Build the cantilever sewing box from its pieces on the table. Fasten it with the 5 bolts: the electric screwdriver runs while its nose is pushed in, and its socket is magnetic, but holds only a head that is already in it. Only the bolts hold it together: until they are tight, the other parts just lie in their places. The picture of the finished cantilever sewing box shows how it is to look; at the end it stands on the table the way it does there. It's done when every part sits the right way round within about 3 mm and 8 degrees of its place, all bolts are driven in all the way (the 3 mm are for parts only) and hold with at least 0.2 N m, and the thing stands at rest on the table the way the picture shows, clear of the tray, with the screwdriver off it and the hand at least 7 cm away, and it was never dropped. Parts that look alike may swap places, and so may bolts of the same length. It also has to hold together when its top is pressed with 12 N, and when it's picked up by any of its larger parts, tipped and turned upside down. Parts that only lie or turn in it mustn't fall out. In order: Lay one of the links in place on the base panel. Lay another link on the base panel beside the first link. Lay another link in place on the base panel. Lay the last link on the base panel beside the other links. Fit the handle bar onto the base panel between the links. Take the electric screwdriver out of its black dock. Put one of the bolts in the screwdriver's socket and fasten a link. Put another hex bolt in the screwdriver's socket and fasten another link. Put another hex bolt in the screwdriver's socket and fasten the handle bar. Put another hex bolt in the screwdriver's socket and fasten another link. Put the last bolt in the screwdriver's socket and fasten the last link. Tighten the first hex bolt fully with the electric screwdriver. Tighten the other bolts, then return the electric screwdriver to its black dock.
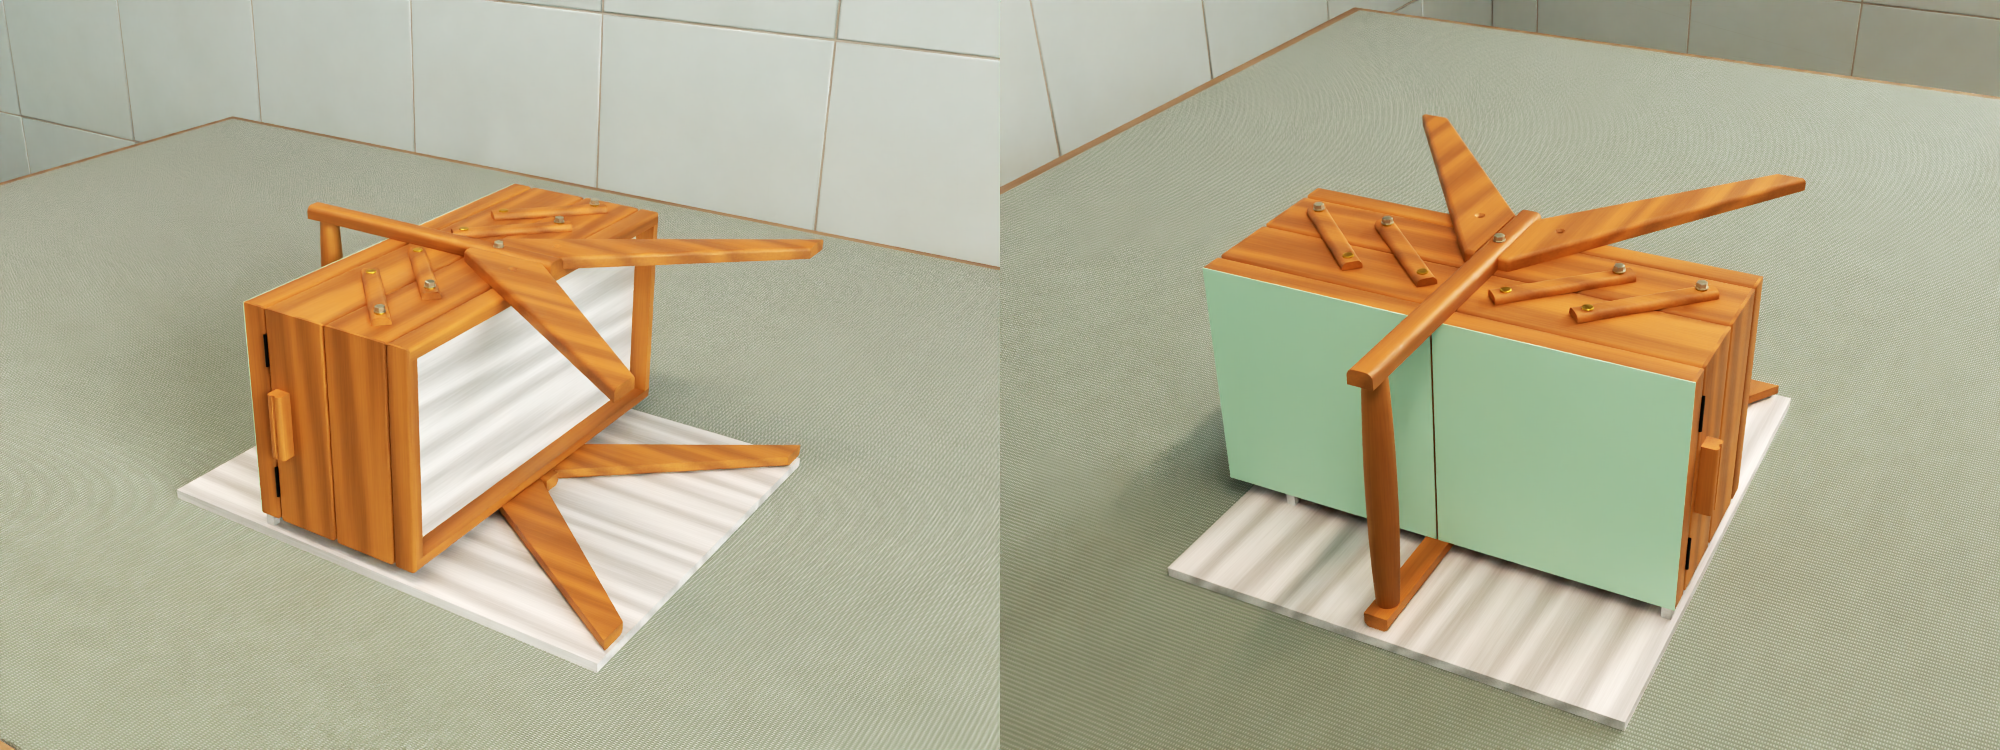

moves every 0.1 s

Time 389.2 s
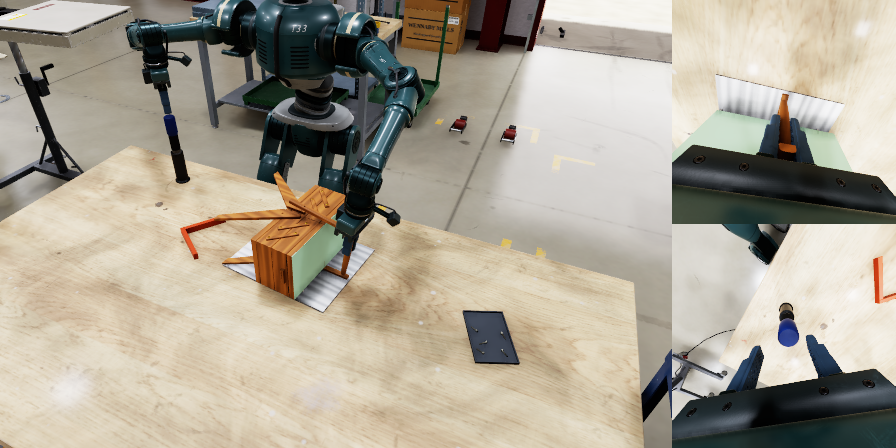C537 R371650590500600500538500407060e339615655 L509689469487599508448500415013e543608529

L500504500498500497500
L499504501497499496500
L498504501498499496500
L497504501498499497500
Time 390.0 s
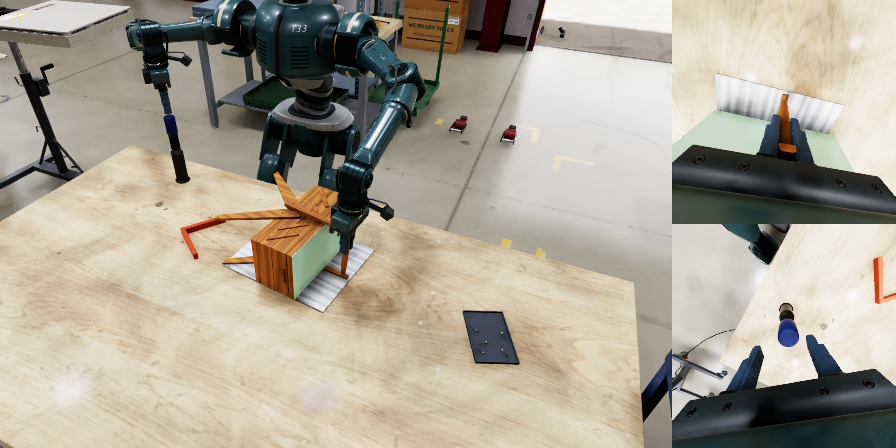C537 R371650590500600500538500407060e339615655 L508689470494600504449500414013e543606529

hold
Le508519503
Re500500500
L500503500e504507502
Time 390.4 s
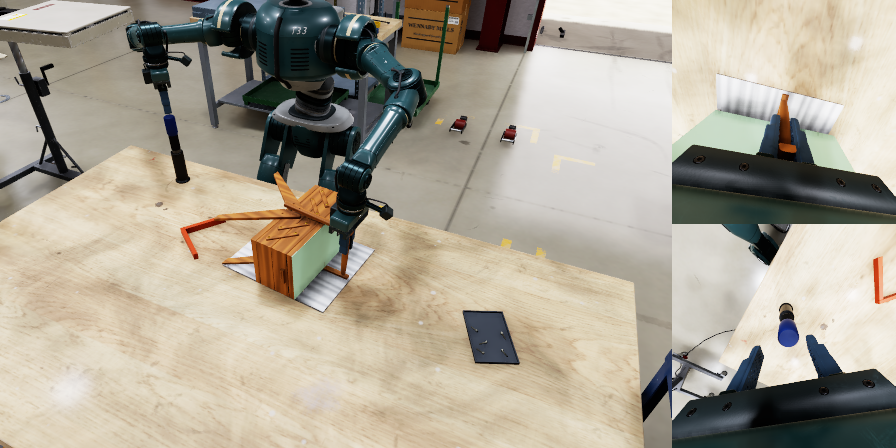C537 R371650590500600500537500407060e339616655 L507689470494600504449501414013e545610529

L500498500
L500492500500501501500
L500487499502501503500
L500487499503501504500
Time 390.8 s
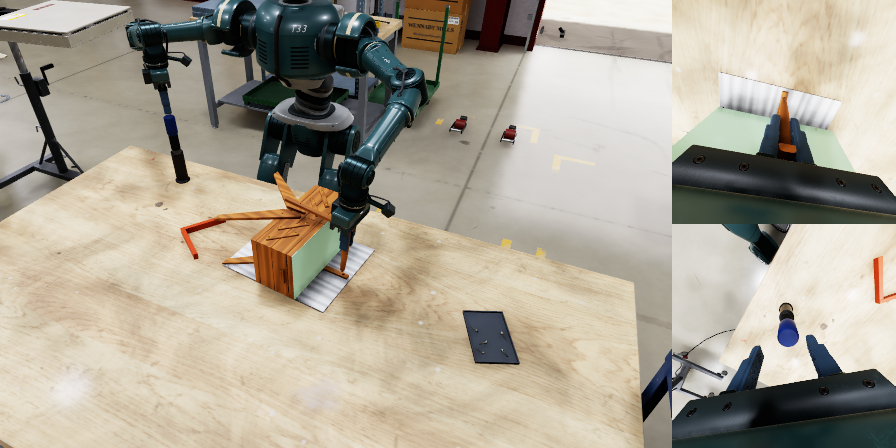C537 R371650590500600500538500407060e339615655 L508685470491599506448500414013e546609530

L500493499502501503500
hold
hold
hold
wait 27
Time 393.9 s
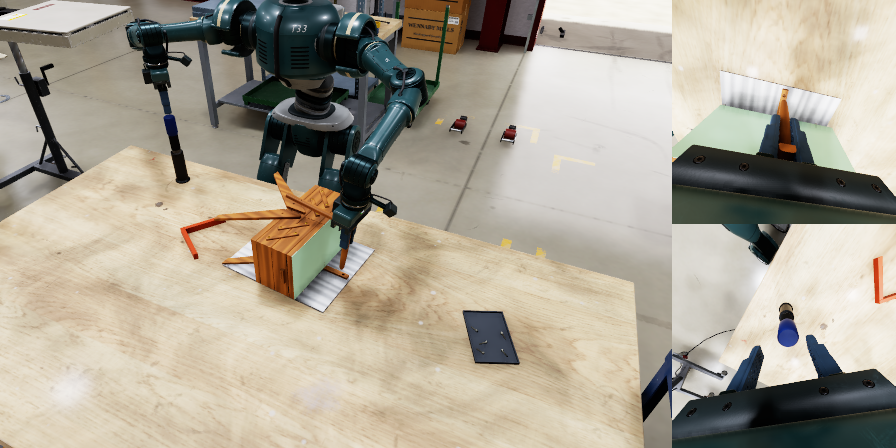C537 R371650590500600500538500407060e339615655 L508684470489599507448500415013e546609530

L501504500
L502509500
L502511500
L500509500
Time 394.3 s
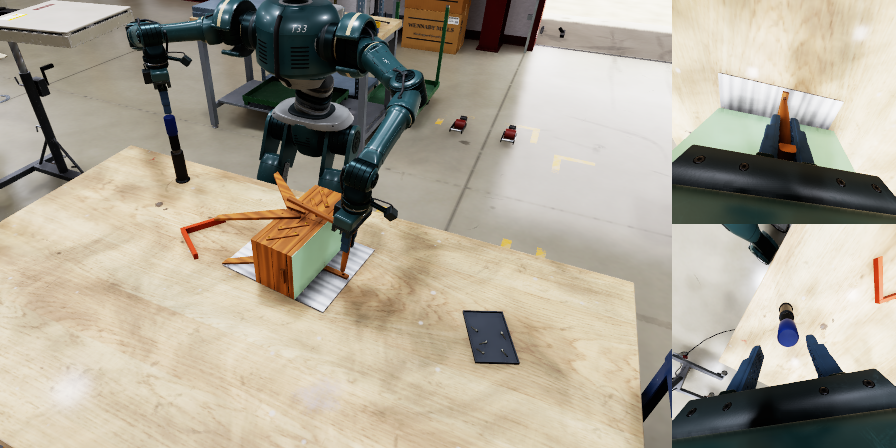C537 R371650590500600500538500407060e339615655 L508687470489599507448501415013e545611530

L500506500
L500502500
hold
hold
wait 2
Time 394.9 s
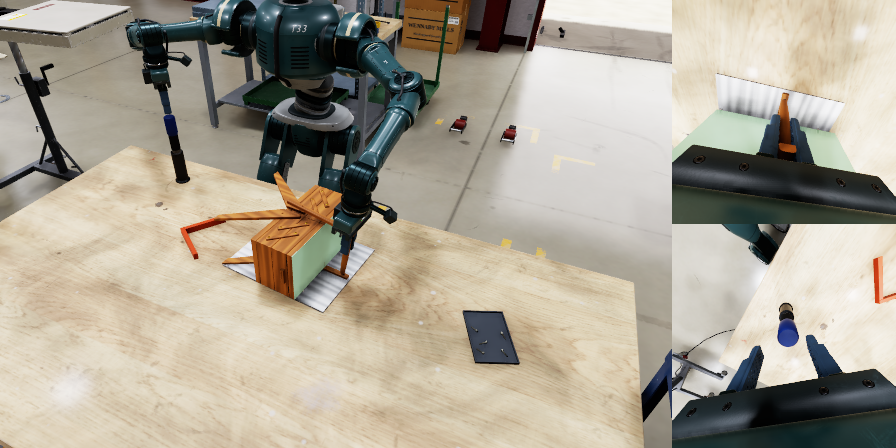C537 R371650590500600500538500407060e339615655 L508689470489599507448500415013e545611530

hold
L501501500
L501502499500500501500
L501503499
L501504499
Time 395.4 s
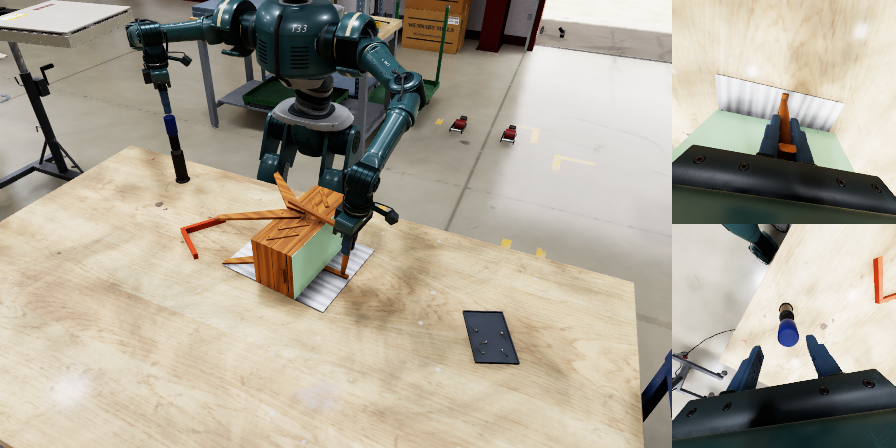C537 R371650590500600500538500407060e339615655 L508689469488599507448500415013e545612530

L502504499
hold
L503503498
hold
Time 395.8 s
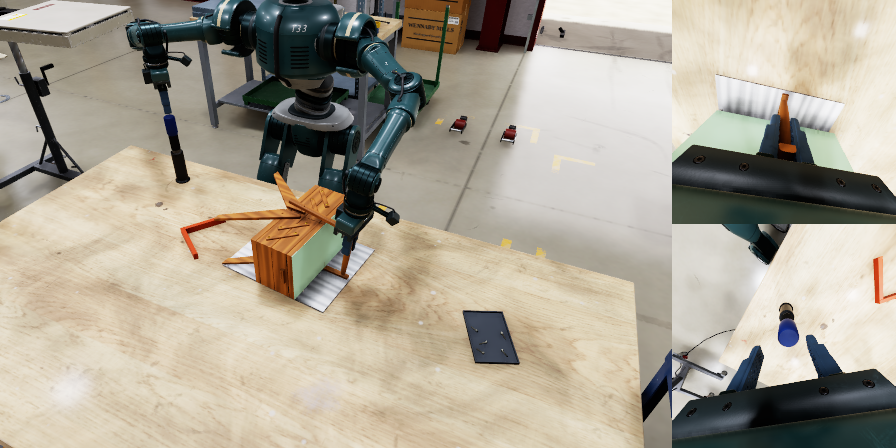C537 R371650590500600500538500407060e339615655 L509689469487599508447500415013e545612530

L503503498
L503503498
hold
L503503498
L503503498498500497500
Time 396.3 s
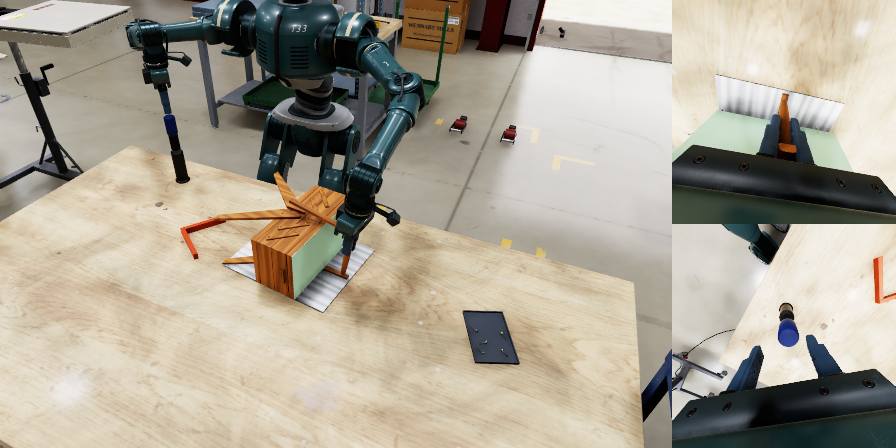C537 R371650590500600500538500407060e339615655 L509689469487599508447500415013e545612530

L502503499
L500504500497499496500
L499504501497499495500
L498504501497499495500
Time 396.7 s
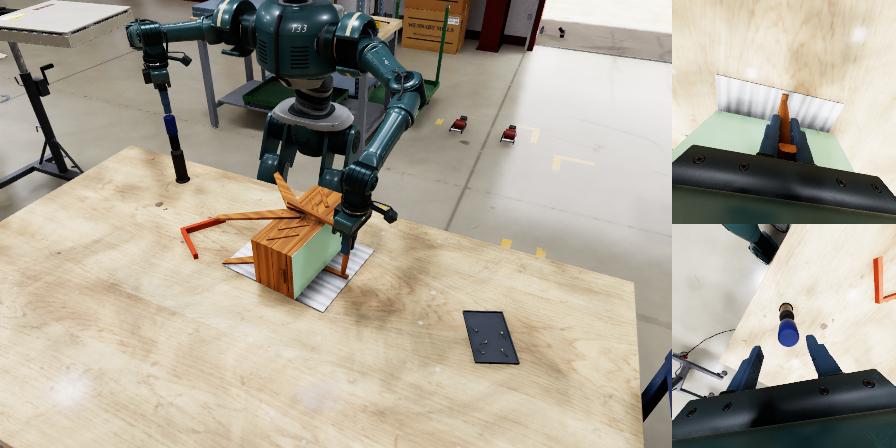C537 R371650590500600500538500407060e339615655 L508689470491599506448500415013e545611530

L498504501498499496500
hold
hold
hold
hold
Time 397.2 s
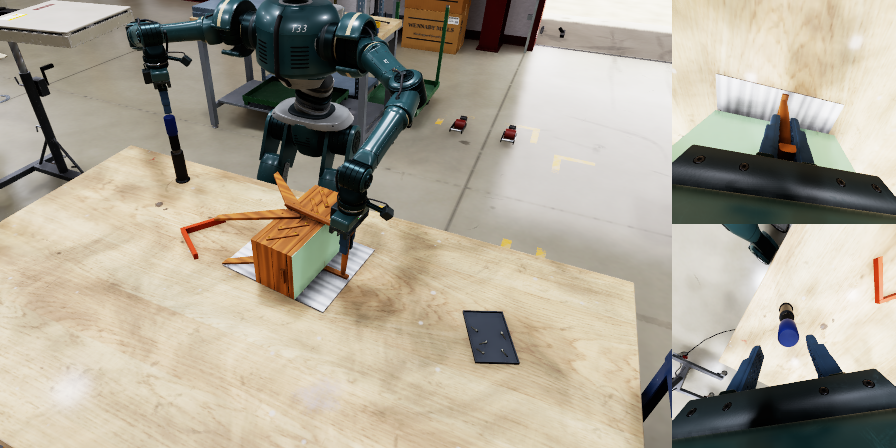C537 R371650590500600500538500407060e339615655 L508689470494600504449500414013e545610530

Le505515503
hold
hold
L501502499500501501500
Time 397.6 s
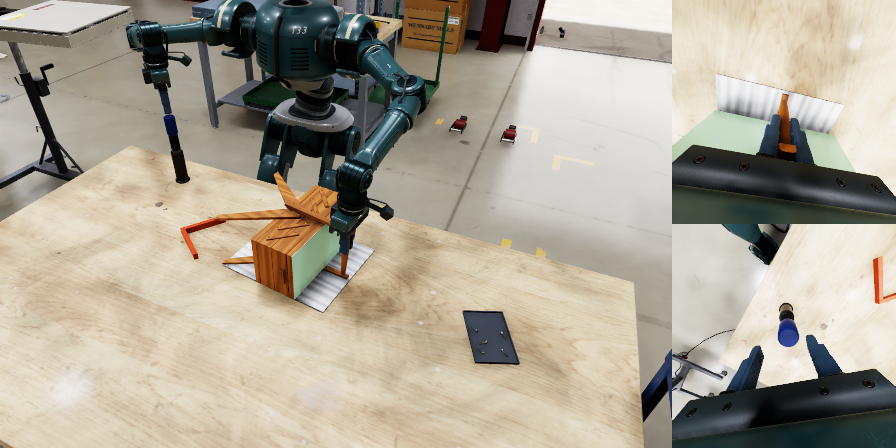C537 R371650590500600500538500407060e339616655 L508689470494600504449500414013e546614530

L501500499501501502500
L501501499501501502500
L501501499501501502500
L501502499501500502500
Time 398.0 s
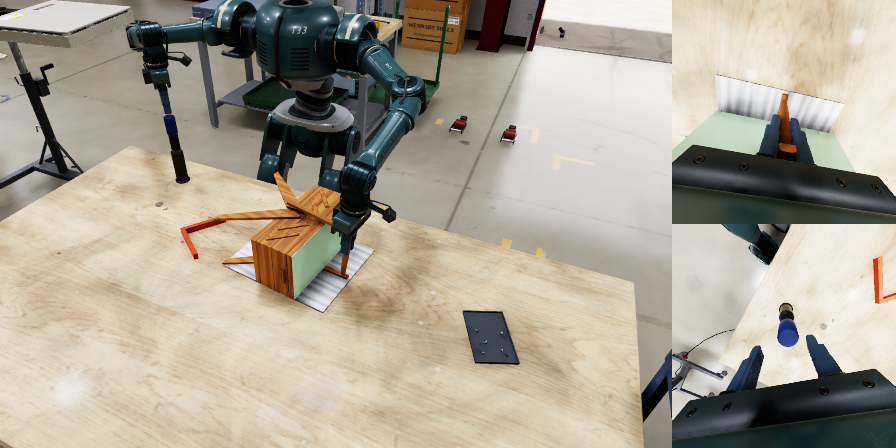C537 R371650590500600500538500407060e339616655 L508689470491599506447500415013e546615530

L500502499501500502500
L499502500
hold
hold
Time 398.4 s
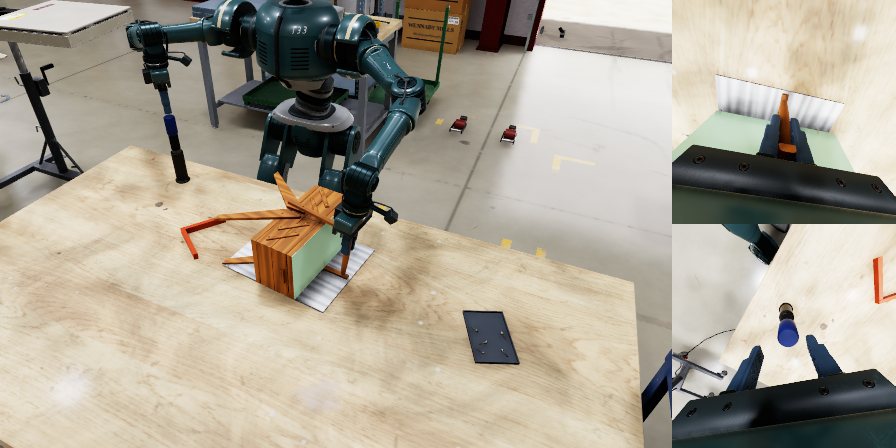C537 R371650590500600500538500407060e339615655 L508689469489599507447500415013e546615530

hold
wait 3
L499503499501500501500
hold
L500503499
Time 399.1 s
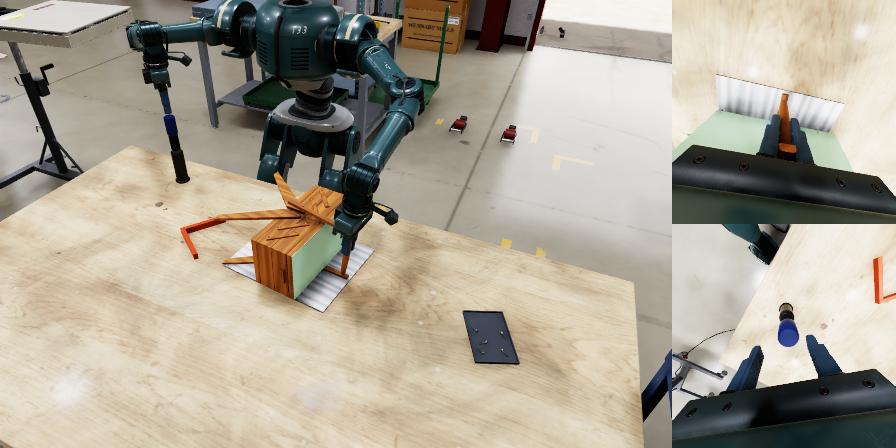C537 R371650590500600500538500407060e339615655 L508689469489599508447501415013e545615530

L500502499
L501502499
L501502499
L502502498
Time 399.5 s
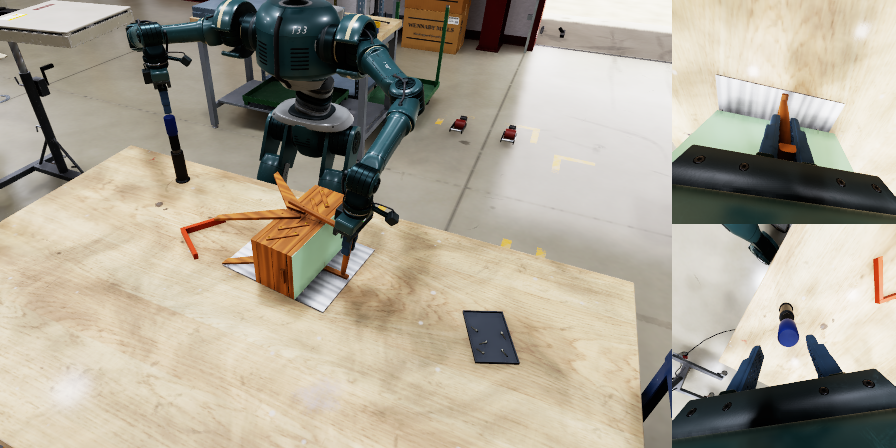C537 R371650590500600500538500407060e339616655 L509689469488599508447501415013e545615530

hold
L502502498
hold
L502500498
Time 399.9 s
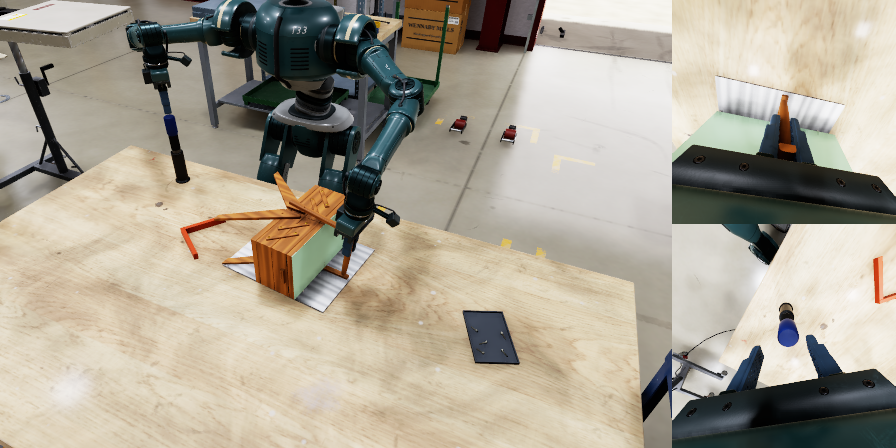C537 R371650590500600500538500407060e339616655 L509689469488599509447501415013e545616530

L502501498
L501502499498499499500
L499503500497499497500
L497504501497499497500
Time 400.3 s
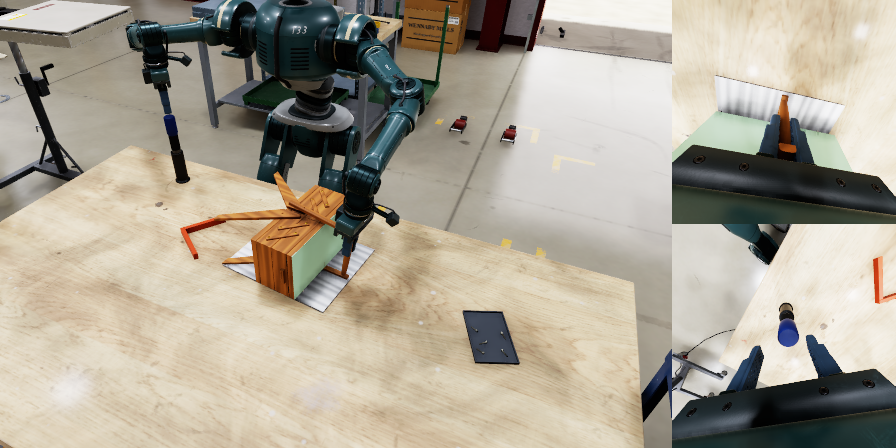C537 R371650590500600500538500407060e339615655 L509690469489599507448500415013e545615530

L497504501498499497500
L497503501498499497500
L497503501498499497500
hold
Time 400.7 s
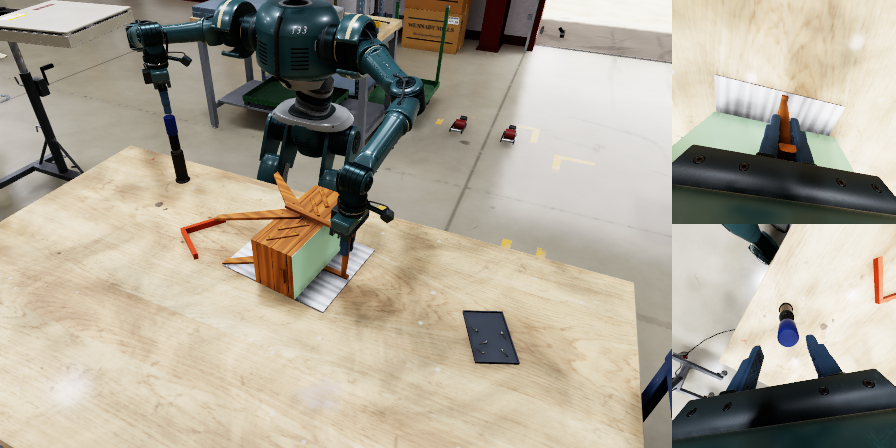C537 R371650590500600500538500407060e339616655 L508690470494600504449501414013e546615530

hold
hold
hold
Le504514503
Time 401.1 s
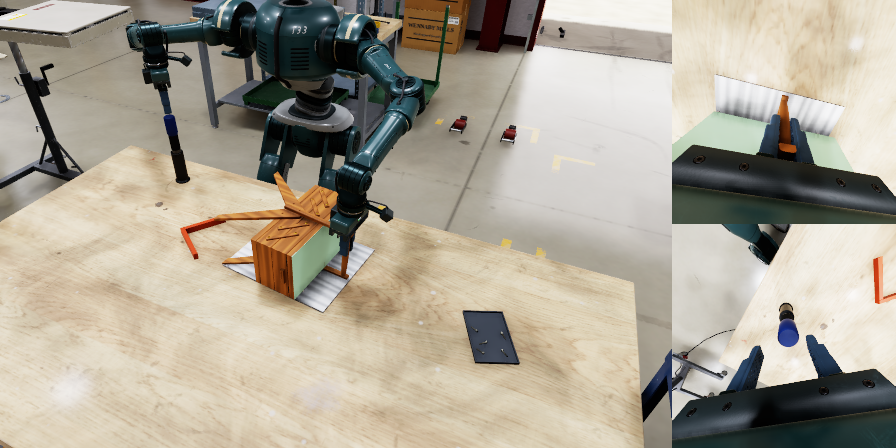C537 R371650590500600500538500407060e339616655 L508690470495600504449501414013e545615530

hold
L499502500499500500500
L498502501498500499500
hold
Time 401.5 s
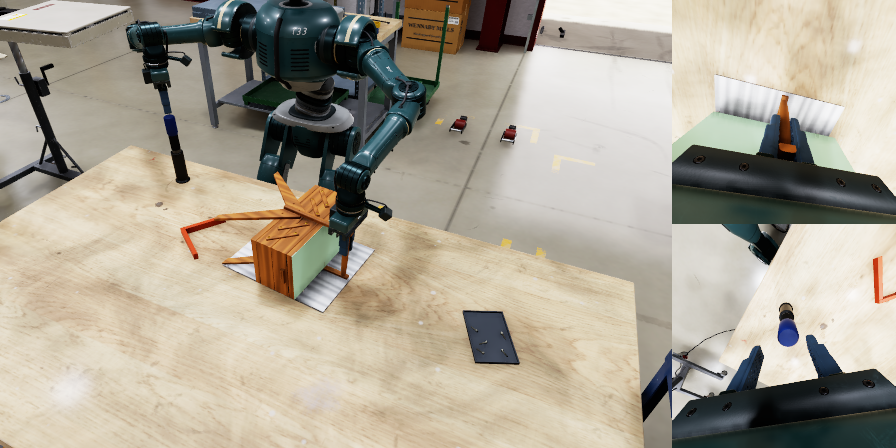C537 R371650590500600500538500407060e339616654 L507690470495600503450500414013e547618531

L498502500499501499500
hold
L497502501498501498500
hold
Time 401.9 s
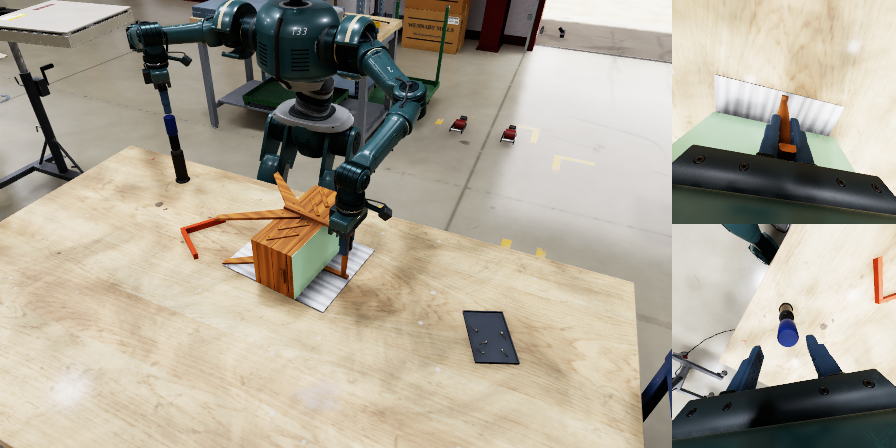C537 R371650590500600500538500407060e339616654 L507690470496600502449500414013e547617531

L498502500498502498500
hold
L498503500499503499500
hold
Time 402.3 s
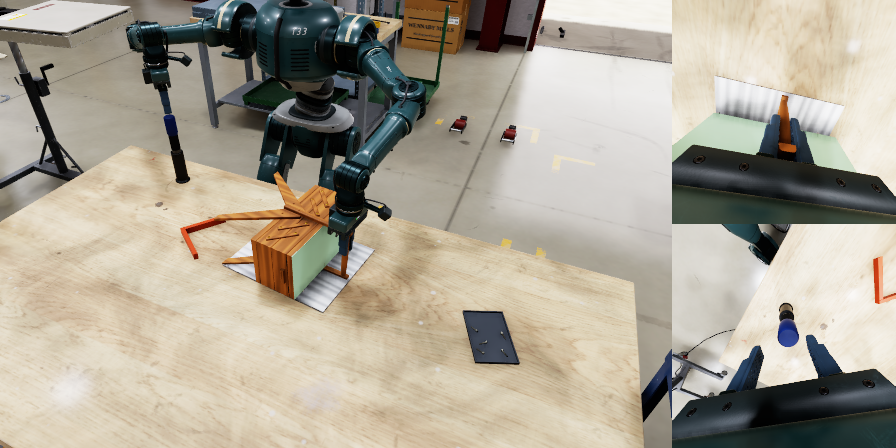C537 R371650590500600500538500407060e339616654 L507690470496600503448500415013e547617531

L497502501499503499500
hold
L497502501498503499500
L497502501498503499500
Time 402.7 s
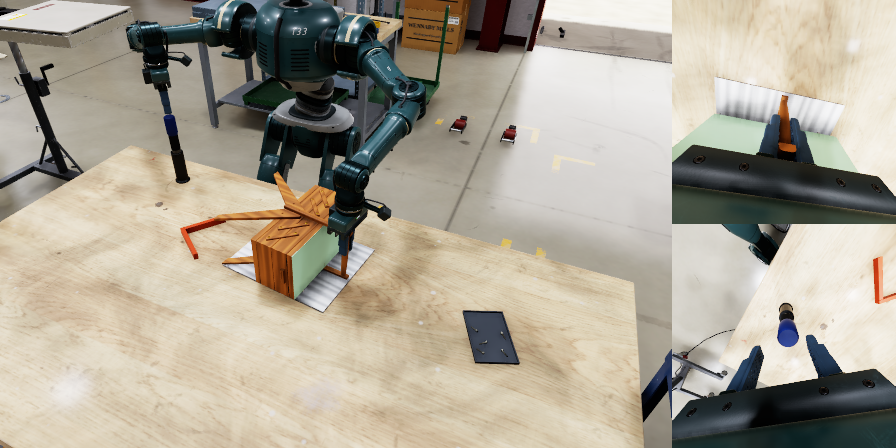C537 R371650590500600500538500407060e339616654 L507690470497600502447500415013e547617531

hold
hold
L497502501499501499500
L497503501498500499500
L497502501498499498500
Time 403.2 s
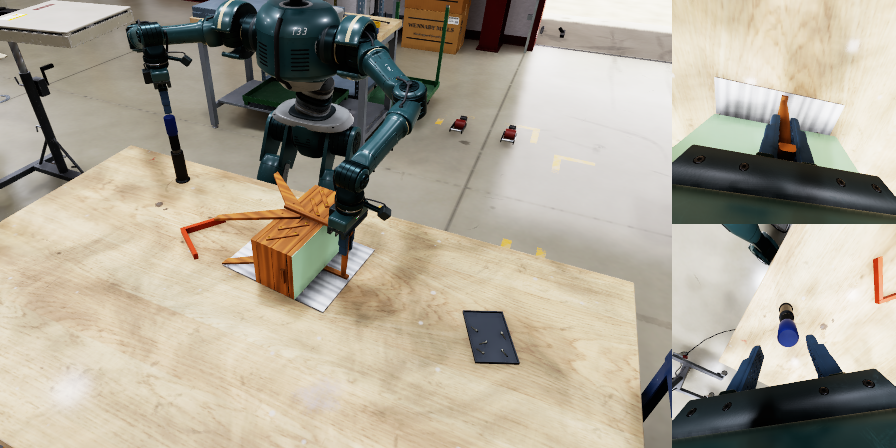C537 R371650590500600500538500407060e339616654 L507690470497600502447500415013e547617531

hold
hold
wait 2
Le499514503
hold
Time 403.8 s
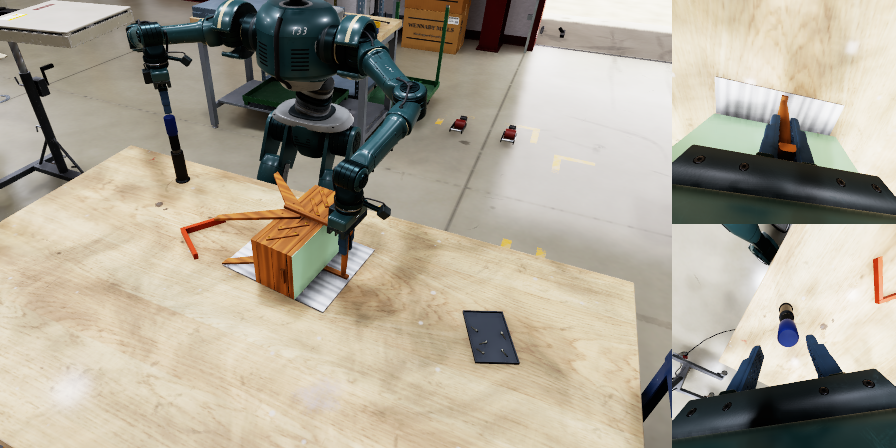C537 R371650590500600500538500407060e339615655 L507689470498600502447500415013e547620531

hold
L498504500500499500500
R500500499 L498503499501498501500
L498503500500498500500
